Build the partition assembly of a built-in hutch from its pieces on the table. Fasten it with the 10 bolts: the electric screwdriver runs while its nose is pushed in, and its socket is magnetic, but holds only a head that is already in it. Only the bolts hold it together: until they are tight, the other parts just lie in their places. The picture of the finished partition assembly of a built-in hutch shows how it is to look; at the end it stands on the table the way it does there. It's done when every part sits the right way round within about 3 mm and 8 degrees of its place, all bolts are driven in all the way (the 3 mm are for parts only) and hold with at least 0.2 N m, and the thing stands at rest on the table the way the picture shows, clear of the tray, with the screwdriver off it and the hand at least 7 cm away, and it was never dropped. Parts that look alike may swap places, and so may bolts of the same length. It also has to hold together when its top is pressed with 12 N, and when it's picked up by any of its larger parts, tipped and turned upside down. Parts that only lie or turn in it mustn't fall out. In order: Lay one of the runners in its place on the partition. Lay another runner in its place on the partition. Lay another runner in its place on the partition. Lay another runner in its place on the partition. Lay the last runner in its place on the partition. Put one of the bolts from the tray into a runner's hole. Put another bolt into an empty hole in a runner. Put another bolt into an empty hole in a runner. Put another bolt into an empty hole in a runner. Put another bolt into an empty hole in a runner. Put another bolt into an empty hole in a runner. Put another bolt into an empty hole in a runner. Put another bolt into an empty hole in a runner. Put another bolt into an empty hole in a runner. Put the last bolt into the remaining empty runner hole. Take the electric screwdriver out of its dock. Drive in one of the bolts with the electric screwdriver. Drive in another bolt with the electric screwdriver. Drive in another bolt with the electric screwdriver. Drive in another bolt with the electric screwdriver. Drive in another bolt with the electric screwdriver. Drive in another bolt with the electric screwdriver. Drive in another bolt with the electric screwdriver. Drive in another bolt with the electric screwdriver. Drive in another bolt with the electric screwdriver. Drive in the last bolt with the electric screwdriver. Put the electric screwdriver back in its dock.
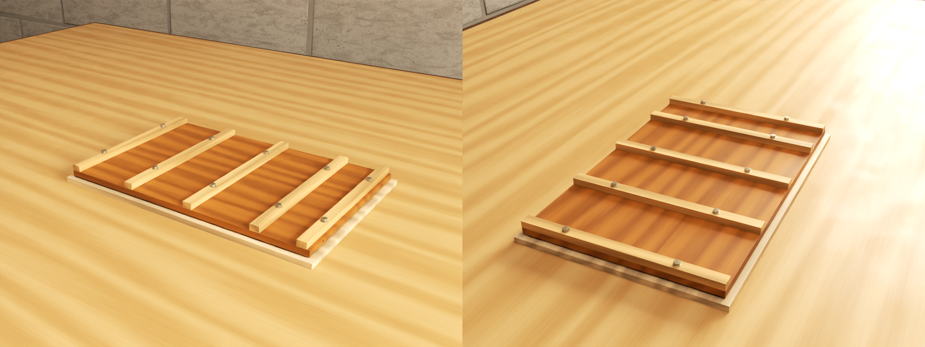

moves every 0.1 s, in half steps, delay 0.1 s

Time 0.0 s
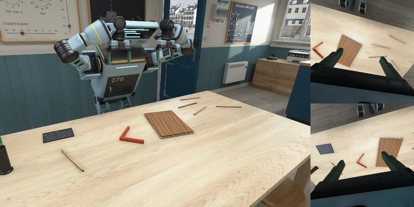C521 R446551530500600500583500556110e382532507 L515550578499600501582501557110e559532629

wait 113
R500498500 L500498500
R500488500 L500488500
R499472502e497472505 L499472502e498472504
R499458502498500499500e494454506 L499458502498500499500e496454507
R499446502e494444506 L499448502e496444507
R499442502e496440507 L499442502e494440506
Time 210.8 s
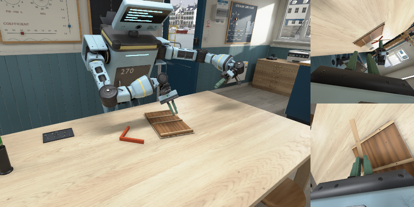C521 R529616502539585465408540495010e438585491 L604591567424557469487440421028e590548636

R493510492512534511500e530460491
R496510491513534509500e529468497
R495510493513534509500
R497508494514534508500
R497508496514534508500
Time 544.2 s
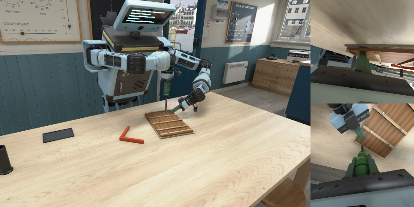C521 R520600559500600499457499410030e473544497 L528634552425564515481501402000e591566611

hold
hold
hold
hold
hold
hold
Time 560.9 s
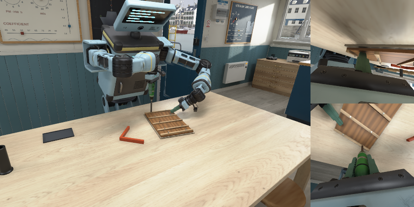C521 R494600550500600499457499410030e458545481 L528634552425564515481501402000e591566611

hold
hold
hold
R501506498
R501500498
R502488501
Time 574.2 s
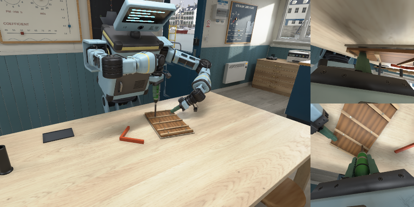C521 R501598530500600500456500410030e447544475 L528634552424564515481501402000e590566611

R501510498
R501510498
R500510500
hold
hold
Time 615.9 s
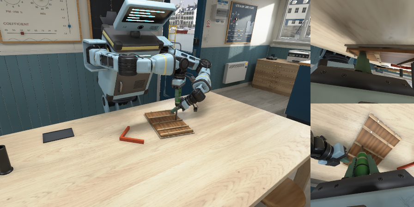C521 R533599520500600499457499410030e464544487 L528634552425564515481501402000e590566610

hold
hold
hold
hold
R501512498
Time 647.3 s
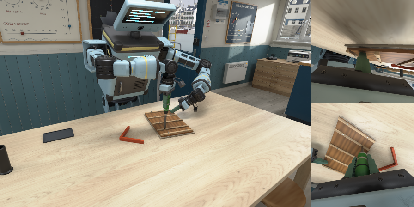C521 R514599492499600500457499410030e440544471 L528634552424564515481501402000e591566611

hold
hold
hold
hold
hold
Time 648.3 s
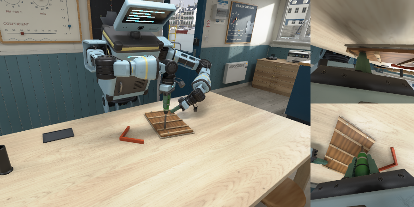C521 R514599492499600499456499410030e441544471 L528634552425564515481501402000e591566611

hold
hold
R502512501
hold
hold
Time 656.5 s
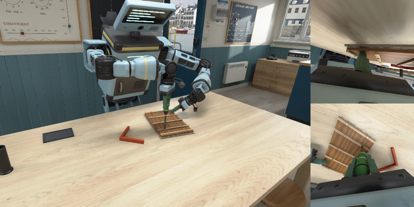C521 R514600492499600500457499410030e440544471 L528634552425564515481501402000e591566611

R501476498
R503466499
R512474504
R531486510
R553494515
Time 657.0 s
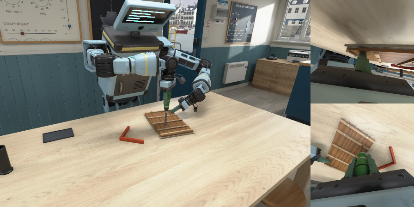C521 R515594492500600499456499410030e441542471 L528634552425564515481501402000e591566611

R573500521
R582502526
R581506528
R568510525
R547510518
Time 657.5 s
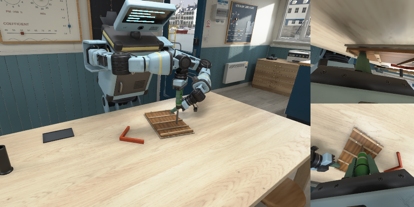C521 R532594497499600500456499410030e459541482 L528634552424564515481501402000e591566611

R527508510
R512506502
R504504500
R500502500
hold
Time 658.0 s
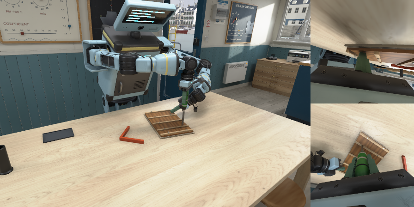C521 R541596501500600500456499410030e465542488 L528634552424564515481501402000e591566611

hold
hold
hold
hold
hold
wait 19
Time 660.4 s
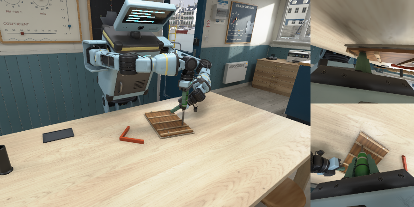C521 R541596501500600500456499410030e465542488 L528634552424564515481501402000e591566611

hold
R498502499
R495504502
R497504501
R500504500
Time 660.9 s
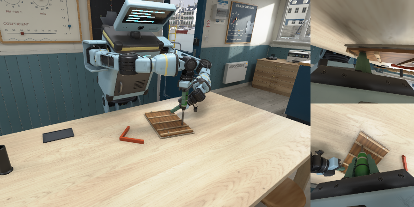C521 R540597501500600500456499410030e464543487 L528634552424564515481501402000e591566611

hold
R500502500
R502502501
hold
R500500500
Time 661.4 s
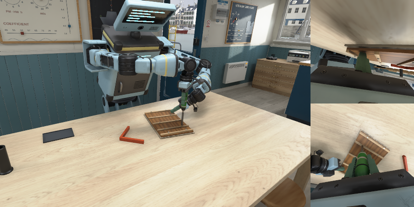C521 R540598501500600500456500410030e464543487 L528634552424564515481501402000e591566611

R498498499
R497500496
R500500496
R502498496
R504498497
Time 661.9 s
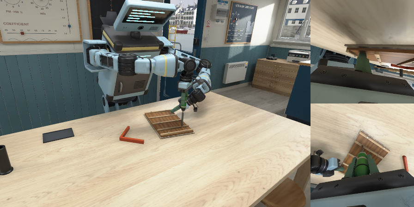C521 R540598501500600500456500410030e464543487 L528634552424564515481501402000e591566611

R505498498
R504498500
R505498503
hold
R501500503
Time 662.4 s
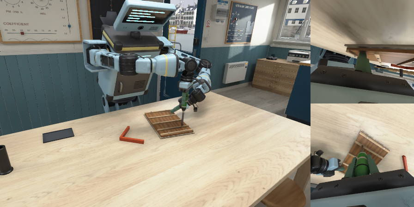C521 R540597501499600500456499410030e465543488 L528634552424564515481501402000e591566611

R498500504
R497500501
R496498498
R497498496
R500500496
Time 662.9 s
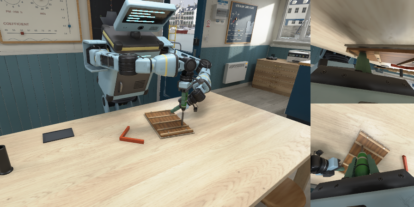C521 R540597501500600499456499410030e464543487 L528634552424564515481501402000e591566611

R502500496
R504500497
hold
R500498500
R500498500
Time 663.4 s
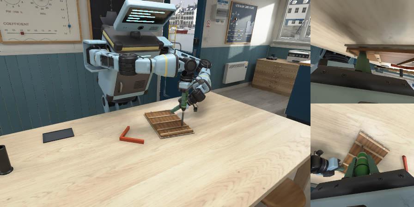C521 R540598501499600500456500410030e464543487 L528634552424564515481501402000e591566611

hold
hold
hold
hold
hold
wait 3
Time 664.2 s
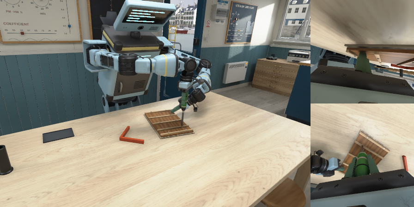C521 R540597501500600500456500410030e464543487 L528634552424564515481501402000e591566611

R501500498
R501504498
R501506498
R501506498
R503510499
R503512499
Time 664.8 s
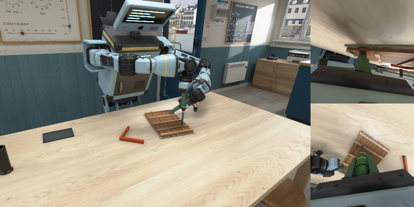C521 R540598501500600500456500410030e464543487 L528634552425564515481501402000e591566611

R502512501
R501514498
R501514498
hold
hold
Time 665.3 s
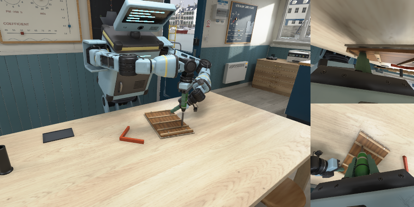C521 R540599501499600500457499410030e465544487 L528634552425564515481501402000e591566611

hold
hold
R501512498
hold
R500512500
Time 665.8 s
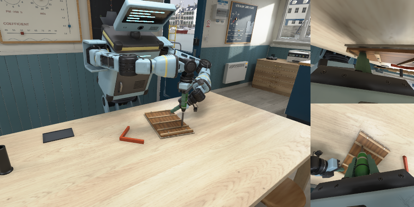C521 R540599501499600500457500410030e465544487 L528634552424564515481501402000e591566611

hold
hold
hold
R501512498
hold
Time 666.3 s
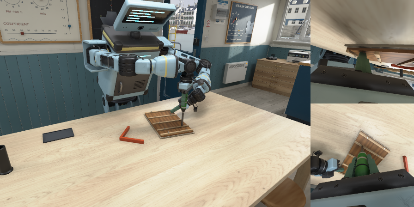C521 R540599501500600499456499410030e464544487 L528634552424564515481501402000e591566611

hold
hold
hold
R501512498
hold
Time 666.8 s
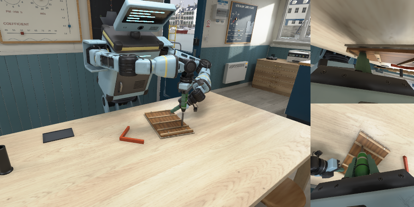C521 R540599501499600500456499410030e464544487 L528634552424564515481501402000e591566611

R503512499
hold
R502514501
hold
hold
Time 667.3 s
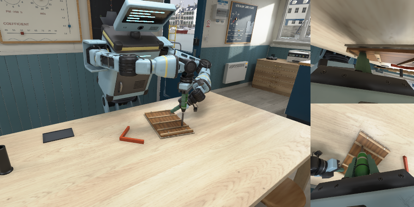C521 R540599501499600499457499410030e465544488 L528634552425564515481501402000e591566611

hold
hold
hold
hold
hold
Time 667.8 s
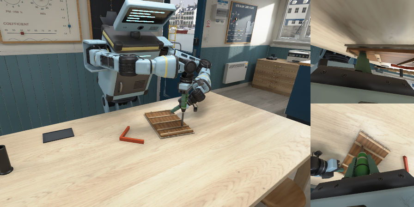C521 R540600501499600499456499410030e465544488 L528634552425564515481501402000e591566611

R501514498
hold
hold
hold
hold
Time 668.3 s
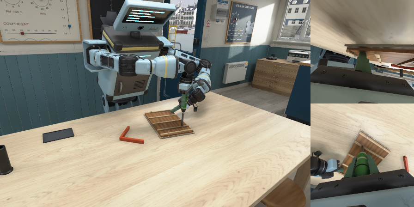C521 R540600501499600500457499410030e465544488 L528634552425564515481501402000e591566611

R501514498
hold
hold
hold
hold
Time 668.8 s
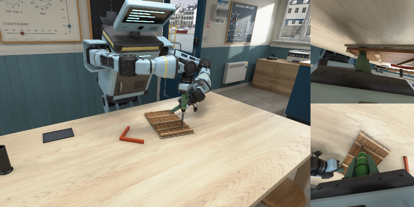C521 R540600501499600500457499410030e465544487 L528634552425564515481501402000e591566611

hold
hold
R500514500
hold
hold
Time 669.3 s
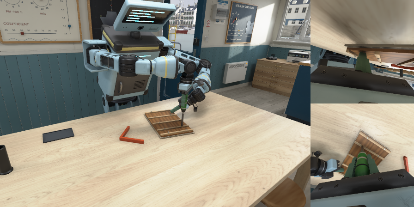C521 R540600501499600500457499410030e464545487 L528634552425564515481501402000e591566611

hold
hold
hold
hold
hold
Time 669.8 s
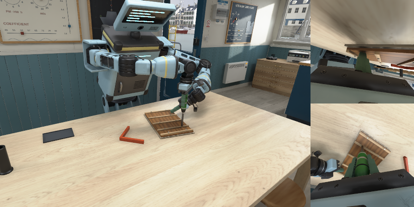C521 R540600501500600499457499410030e464545487 L528634552425564515481501402000e591566611

hold
hold
hold
hold
hold
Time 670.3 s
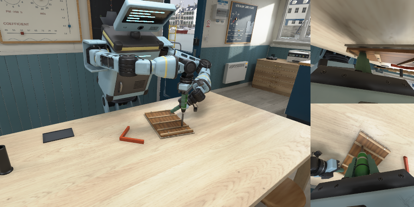C521 R540600501500600499457499410030e464545487 L528634552425564515481501402000e591566611

hold
hold
hold
hold
hold
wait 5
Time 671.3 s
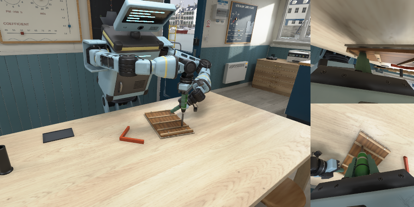C521 R540600501500600499456499410030e464545487 L528634552425564515481501402000e591566611

R501510498
R501504498
R503494499
R503480499
R505472496
R506466489
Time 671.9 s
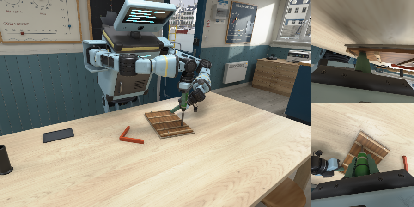C521 R540597501499600500456499410030e465544487 L528634552424564515481501402000e591566611

R509482475
R517498455
R520508450
R518512458
R512510473
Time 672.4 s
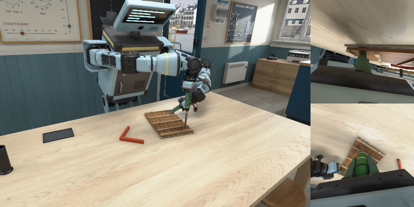C521 R544595491499600500456500410030e467541490 L528634552424564515481501402000e591566611

R506506489
R502504496
hold
hold
hold
hold
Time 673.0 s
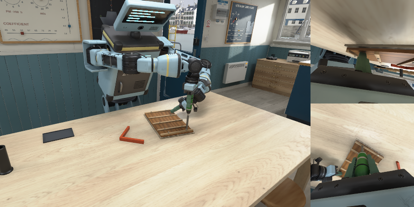C521 R545596489500600500456499410030e468542491 L528634552424564515481501402000e591566611

hold
hold
hold
hold
hold
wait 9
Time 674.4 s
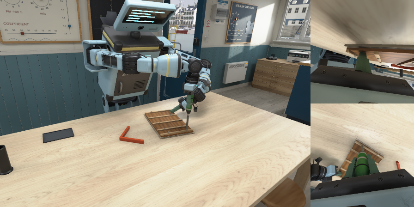C521 R545596489500600500456499410030e468542491 L528634552424564515481501402000e591566611

hold
hold
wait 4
R500500500
R497502501
R496504503
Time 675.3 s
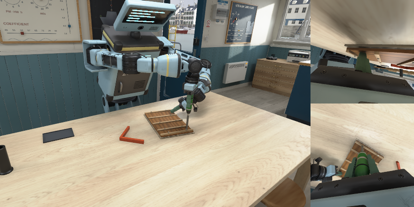C521 R545596489500600500456499410030e468542491 L528634552424564515481501402000e591566611

R497504501
R500504500
R501504498
hold
hold
